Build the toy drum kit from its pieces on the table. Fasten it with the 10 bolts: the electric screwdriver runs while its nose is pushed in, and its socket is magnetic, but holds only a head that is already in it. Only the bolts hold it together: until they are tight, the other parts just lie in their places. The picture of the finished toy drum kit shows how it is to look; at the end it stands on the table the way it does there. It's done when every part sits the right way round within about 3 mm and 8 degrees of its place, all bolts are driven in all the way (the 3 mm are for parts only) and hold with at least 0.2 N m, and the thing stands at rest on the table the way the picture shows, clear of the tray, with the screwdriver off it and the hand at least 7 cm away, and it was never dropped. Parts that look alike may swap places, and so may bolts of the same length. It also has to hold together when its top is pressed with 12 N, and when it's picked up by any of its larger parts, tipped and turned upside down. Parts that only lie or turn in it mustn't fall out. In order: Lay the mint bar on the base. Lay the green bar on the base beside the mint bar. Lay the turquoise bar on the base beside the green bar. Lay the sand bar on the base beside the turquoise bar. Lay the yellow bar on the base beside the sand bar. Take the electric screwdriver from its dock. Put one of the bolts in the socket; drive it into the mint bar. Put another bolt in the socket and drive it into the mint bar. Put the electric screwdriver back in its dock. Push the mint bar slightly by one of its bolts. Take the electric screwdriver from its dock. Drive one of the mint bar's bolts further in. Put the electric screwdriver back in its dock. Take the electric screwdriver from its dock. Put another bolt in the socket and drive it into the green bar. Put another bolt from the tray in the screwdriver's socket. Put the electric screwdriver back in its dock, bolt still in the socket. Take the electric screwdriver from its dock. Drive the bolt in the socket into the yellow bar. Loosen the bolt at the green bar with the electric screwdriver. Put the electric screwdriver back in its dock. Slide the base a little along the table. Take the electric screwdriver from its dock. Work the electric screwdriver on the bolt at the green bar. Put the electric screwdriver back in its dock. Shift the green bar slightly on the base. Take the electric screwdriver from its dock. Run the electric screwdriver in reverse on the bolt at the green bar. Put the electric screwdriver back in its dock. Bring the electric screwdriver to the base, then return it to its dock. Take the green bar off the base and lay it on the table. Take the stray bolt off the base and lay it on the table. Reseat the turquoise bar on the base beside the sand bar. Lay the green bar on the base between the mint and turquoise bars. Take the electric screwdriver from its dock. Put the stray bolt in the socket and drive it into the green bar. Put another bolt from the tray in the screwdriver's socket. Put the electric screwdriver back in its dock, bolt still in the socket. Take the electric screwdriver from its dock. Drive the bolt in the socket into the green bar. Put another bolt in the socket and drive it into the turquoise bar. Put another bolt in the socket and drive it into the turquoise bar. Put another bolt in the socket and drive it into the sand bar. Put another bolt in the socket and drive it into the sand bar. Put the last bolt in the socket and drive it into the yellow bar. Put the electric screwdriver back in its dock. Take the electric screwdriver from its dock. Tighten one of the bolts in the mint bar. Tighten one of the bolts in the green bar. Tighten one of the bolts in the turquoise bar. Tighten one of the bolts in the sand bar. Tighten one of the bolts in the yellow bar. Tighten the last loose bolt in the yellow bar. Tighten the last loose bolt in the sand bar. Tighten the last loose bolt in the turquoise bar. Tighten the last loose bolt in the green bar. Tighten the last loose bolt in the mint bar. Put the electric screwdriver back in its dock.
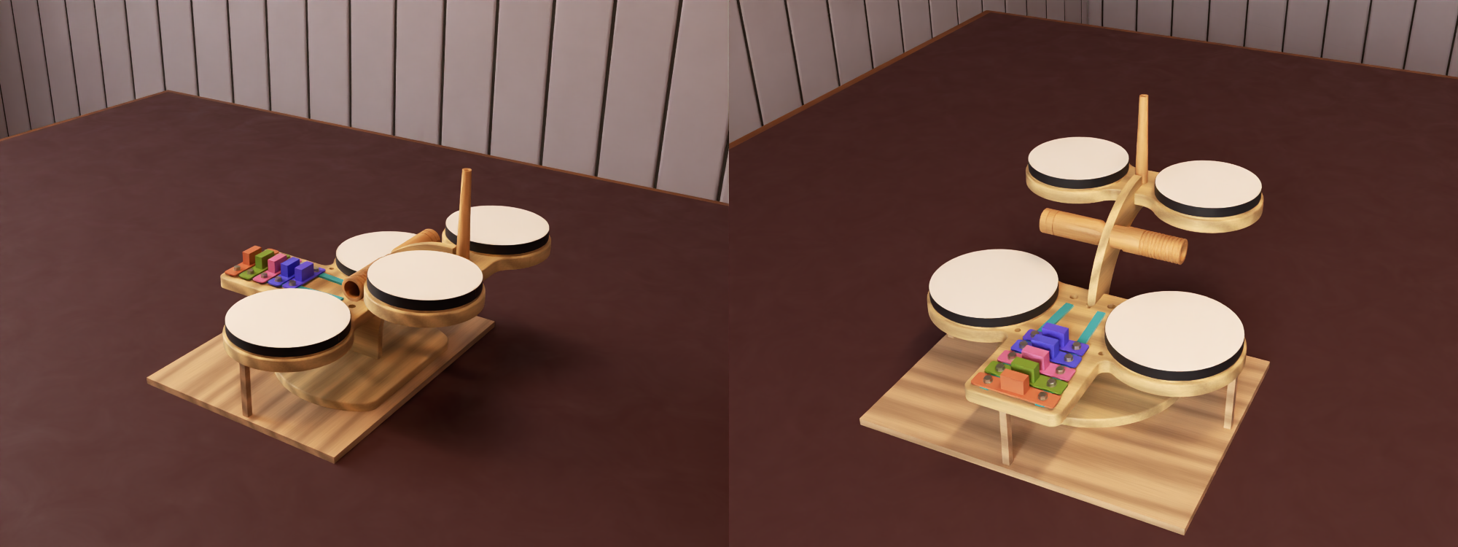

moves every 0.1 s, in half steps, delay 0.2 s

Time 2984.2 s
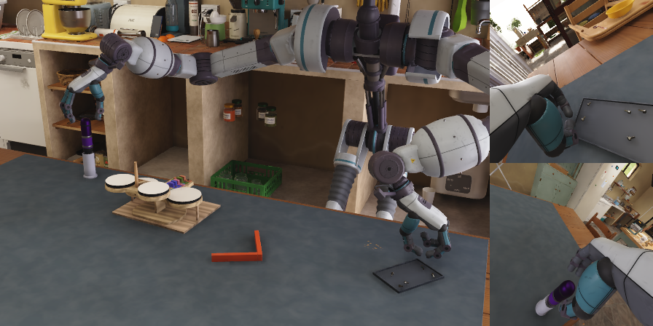C521 R363636717497600498406496466066t521515653i533601655m509601654e456618813 L614689571501600496407502537000t524455633i527428636m509446593e692597603

R506484501502500496500
R506500501502500496500e498486504
R504508502502500496500
R501508502
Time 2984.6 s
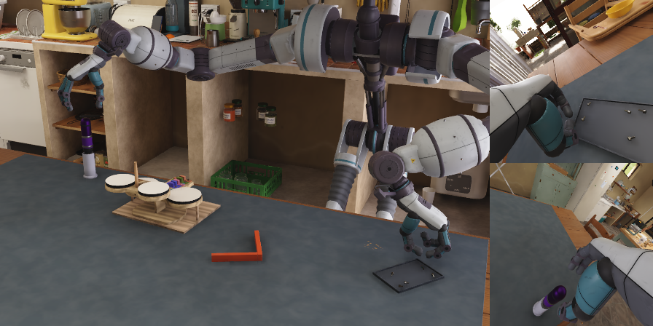C521 R364630717499600499406499466076t521510653i533606655m509606654e455615813 L614689571501600496407502537000t524455633i527428636m509446593e692596603

hold
hold
hold
hold
